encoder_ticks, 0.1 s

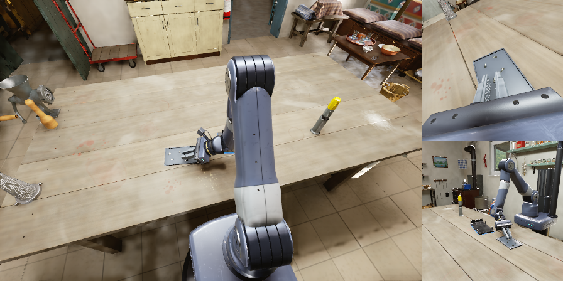R joints 8 54 108 90 58 22, 476 135 25, 28 82 -51, 95 -33 0, 13. Torso joints 430. Base. Camera 14 134 689, 60 -16 -78, -25 -97 0
2135,2657,3272,3068,2702,2301,13,430,0,0,2048

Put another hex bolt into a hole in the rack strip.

2134,2665,3268,3072,2702,2294,14,430,0,0,2048
